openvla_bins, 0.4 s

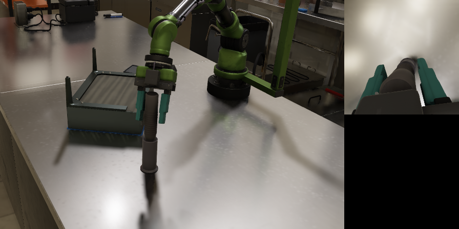R -53 7 982, -14 99 1, -97 -13 20, 48. Camera 604, 5 -89 -44

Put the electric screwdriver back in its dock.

133 95 128 128 128 128 129
